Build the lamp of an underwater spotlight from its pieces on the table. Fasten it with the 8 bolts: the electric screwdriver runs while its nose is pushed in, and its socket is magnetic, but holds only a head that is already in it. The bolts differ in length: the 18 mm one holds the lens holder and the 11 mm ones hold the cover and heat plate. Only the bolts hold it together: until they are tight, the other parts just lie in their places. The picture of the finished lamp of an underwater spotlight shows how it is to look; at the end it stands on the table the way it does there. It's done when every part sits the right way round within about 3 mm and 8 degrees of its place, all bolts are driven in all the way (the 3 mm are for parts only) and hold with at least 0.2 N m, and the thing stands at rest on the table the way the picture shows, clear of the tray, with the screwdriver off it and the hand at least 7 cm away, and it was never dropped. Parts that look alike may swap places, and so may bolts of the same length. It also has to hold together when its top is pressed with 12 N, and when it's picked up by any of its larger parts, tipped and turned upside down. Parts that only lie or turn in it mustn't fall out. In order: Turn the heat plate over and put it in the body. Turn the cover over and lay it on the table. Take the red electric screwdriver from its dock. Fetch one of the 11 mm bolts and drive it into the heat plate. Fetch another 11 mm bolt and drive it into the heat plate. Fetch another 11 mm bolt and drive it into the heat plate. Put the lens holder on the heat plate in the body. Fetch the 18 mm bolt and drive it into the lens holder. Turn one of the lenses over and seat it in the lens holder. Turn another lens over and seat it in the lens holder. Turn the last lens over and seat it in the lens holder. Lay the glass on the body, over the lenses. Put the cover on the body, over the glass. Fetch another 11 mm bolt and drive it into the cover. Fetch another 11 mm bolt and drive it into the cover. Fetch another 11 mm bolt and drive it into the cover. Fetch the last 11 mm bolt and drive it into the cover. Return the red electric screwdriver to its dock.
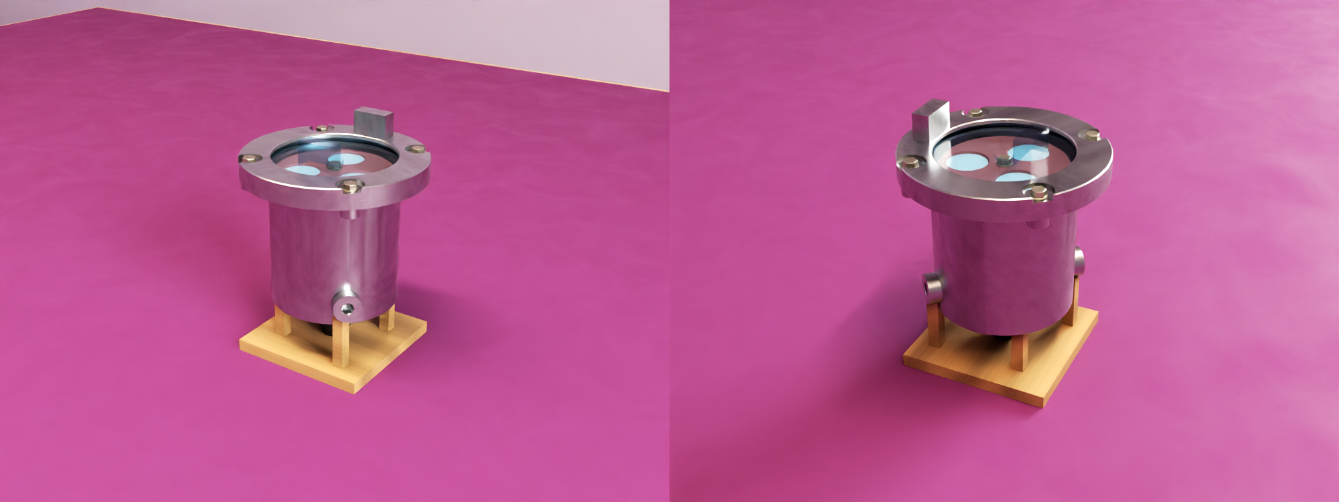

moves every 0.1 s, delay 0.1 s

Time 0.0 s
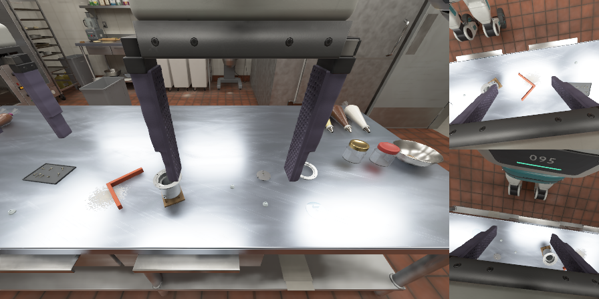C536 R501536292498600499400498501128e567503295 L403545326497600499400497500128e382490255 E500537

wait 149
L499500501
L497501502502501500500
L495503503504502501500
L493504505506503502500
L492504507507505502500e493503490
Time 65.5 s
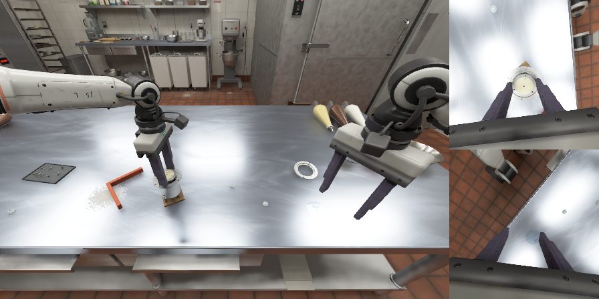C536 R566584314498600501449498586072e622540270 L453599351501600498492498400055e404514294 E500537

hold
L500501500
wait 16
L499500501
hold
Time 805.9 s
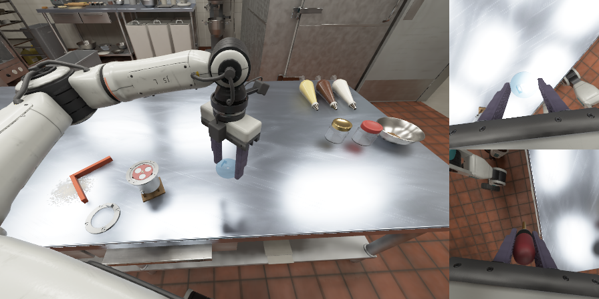C544 R610559278499600502530498595036e629520212 L497591328503600500575498434065e426536325 E518545

L452500503499475501500
L452501503499475501500e456497482
L452501502499475501500
L452501502500476501500
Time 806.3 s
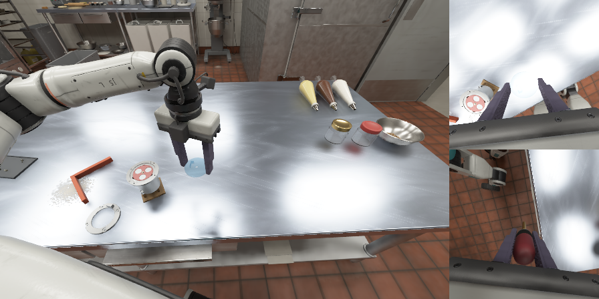C544 R610560278499600502530498595036e629521212 L475592329503600501595497469065e405537318 E518545

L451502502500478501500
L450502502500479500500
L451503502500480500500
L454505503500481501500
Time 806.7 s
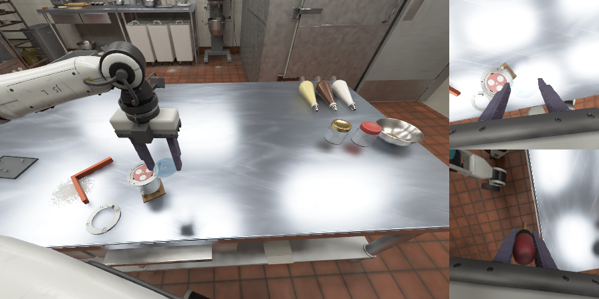C544 R610560278499600502530498595036e629521212 L453593330503600502600497503065e386537306 E518545

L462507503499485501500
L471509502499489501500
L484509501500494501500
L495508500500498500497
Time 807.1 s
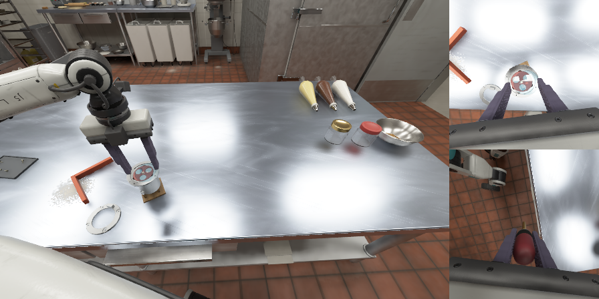C544 R610560278499600502530498595036e629521212 L438596331502600502597498524063e375538293 E518545

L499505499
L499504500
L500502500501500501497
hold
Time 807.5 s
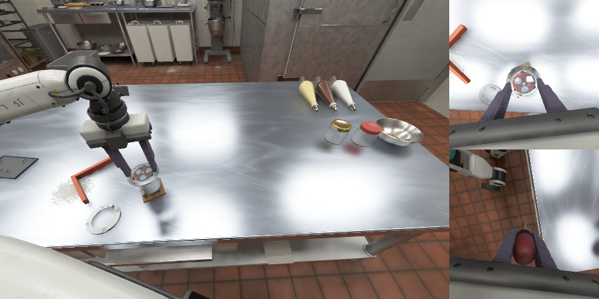C544 R610560278499600502530498595036e629521212 L437599331502600502597497524057e374538292 E518545

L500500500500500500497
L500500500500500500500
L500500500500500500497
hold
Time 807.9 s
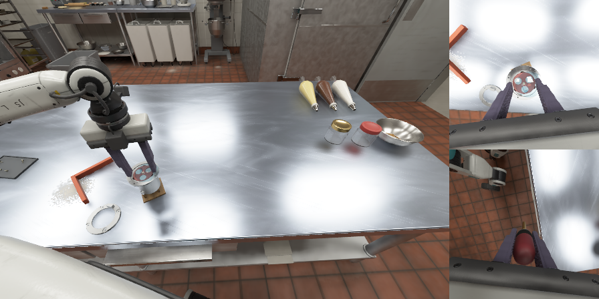C544 R610560278499600502530498595036e629521212 L438599331502600502597498524051e374538292 E518545

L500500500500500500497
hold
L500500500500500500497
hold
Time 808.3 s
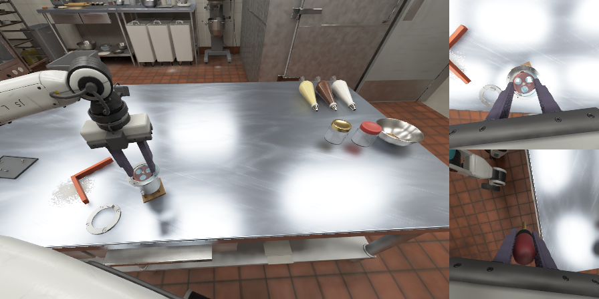C544 R610560278499600502530498595036e629521212 L438599331502600502597498524045e374538292 E518545

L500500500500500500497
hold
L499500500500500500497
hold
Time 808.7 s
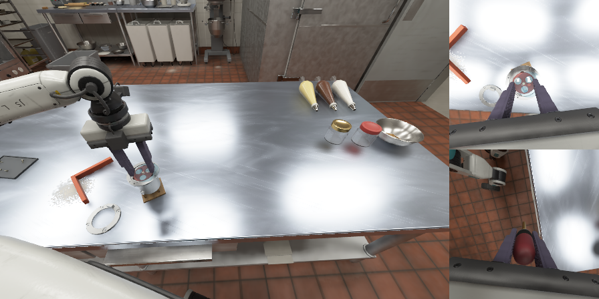C544 R610560278499600502530498595036e629521212 L438599331502600502597498524039e374538292 E518545

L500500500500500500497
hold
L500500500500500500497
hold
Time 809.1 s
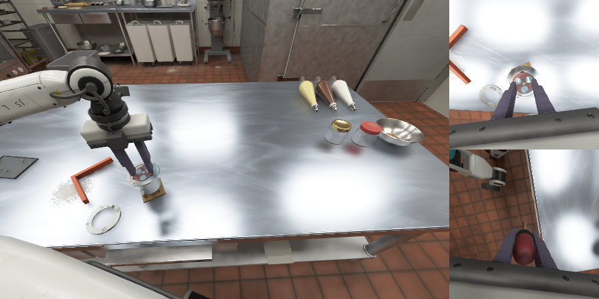C544 R610560278499600502530498595036e629521212 L437599331502600502597498524033e374538292 E518545

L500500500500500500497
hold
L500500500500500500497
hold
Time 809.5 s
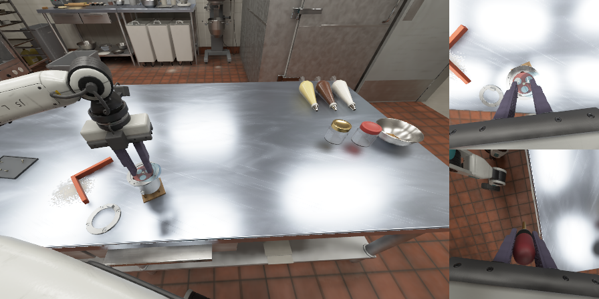C544 R610560278499600502530498595036e629521212 L438599331501600502597498524027e375538292 E518545

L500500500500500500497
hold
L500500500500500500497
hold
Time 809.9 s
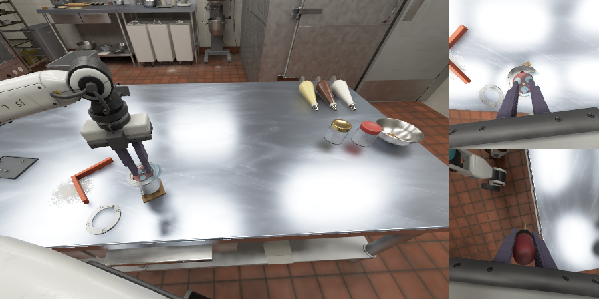C544 R610560278499600502530498595036e629521212 L438599331501600502597498524021e375538292 E518545

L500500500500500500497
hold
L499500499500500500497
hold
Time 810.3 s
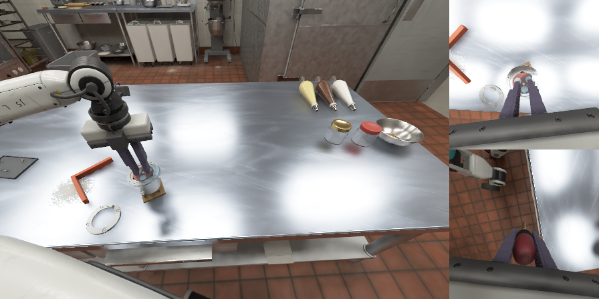C544 R610560278499600502530498595036e629521212 L438599331501600502597498524015e375538292 E518545

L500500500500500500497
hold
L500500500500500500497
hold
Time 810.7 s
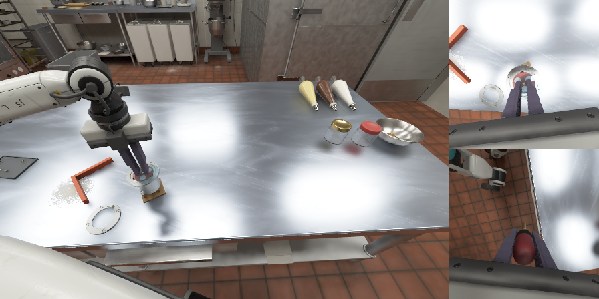C544 R610560278499600502530498595036e629521212 L437599331501600502597498524009e375538292 E518545

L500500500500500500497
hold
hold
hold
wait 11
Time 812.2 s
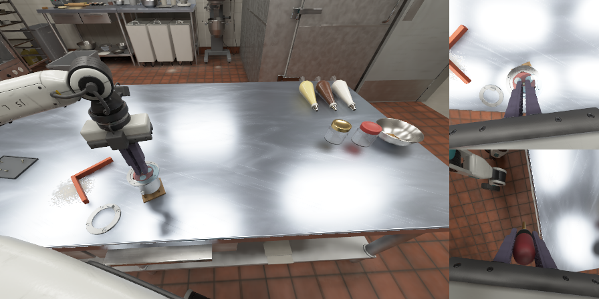C544 R610560278499600502530498595036e629521212 L438599331501600502597498524007e375538292 E518545

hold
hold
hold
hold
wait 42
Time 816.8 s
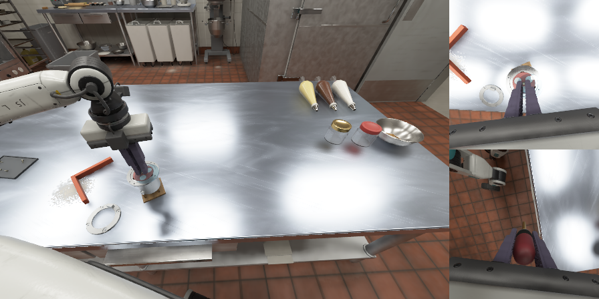C544 R610560278499600502530498595036e629521212 L438599331501600502597498524007e375538292 E518545

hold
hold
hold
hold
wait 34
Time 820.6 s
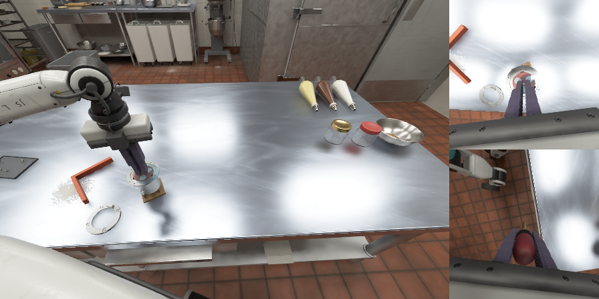C544 R610560278499600502530498595036e629521212 L438599331501600502597498524007e375538292 E518545

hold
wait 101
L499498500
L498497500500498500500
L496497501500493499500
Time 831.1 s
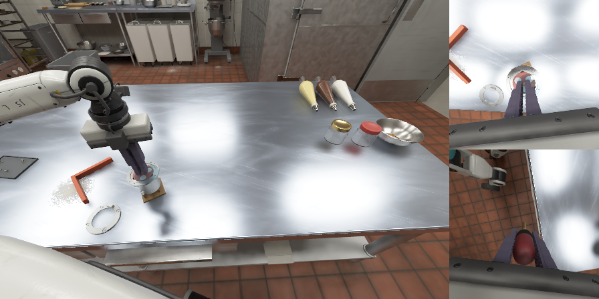C544 R610560278499600502530498595036e629521212 L437598331501600502597498524007e375538292 E518545

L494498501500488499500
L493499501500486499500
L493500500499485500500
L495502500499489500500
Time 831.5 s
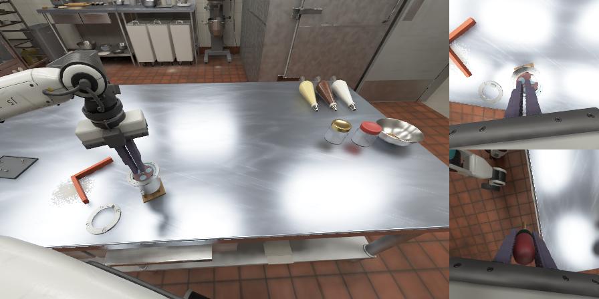C544 R610560278499600502530498595036e629521212 L435597331502600502592497539007e373538290 E518545

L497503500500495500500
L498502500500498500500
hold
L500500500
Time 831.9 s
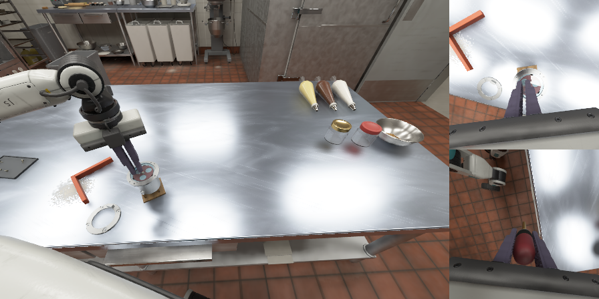C544 R610560278499600502530498595036e629521212 L434598331502600502587497549007e372538289 E518545

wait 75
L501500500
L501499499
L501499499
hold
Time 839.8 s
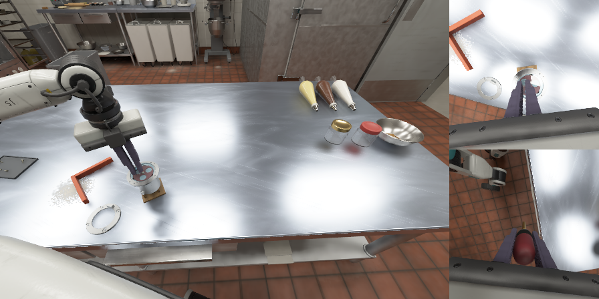C544 R610560278499600502530498595036e629521212 L434598331502600502587497549007e373538289 E518545

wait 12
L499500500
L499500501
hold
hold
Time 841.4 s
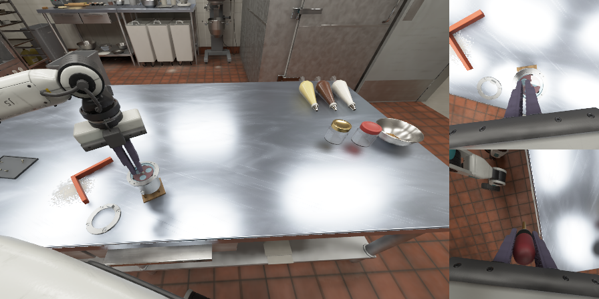C544 R610560278499600502530498595036e629521212 L434598331502600502587497549007e373538289 E518545

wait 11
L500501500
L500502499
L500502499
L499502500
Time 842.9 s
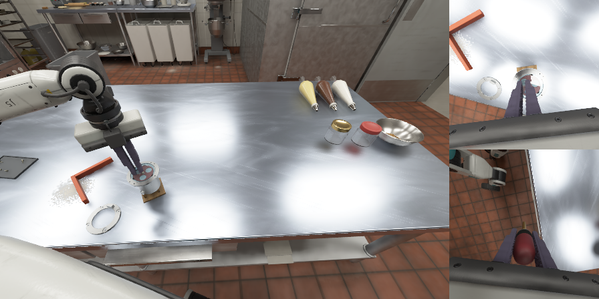C544 R610560278499600502530498595036e629521212 L434599331502600502587497549007e373538289 E518545

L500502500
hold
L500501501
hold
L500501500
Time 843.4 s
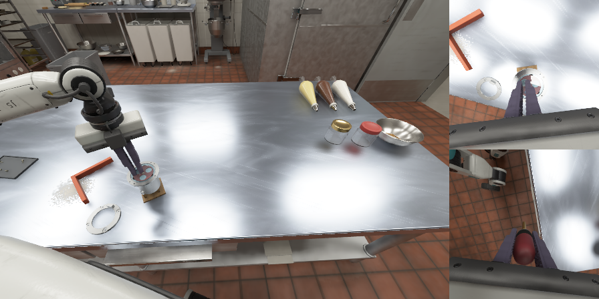C544 R610560278499600502530498595036e629521212 L434599331502600502587497549007e373538289 E518545

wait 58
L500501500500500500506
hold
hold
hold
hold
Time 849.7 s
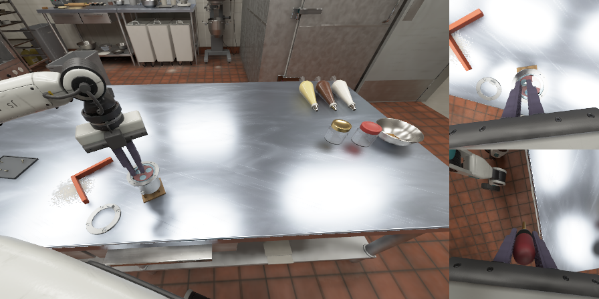C544 R610560278499600502530498595036e629521212 L434600331502600502587497549013e373538289 E518545

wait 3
L500500500500500500540
L500499500500500500540
L500497500500500500540
L500494500500500500540
L500494500500500500540
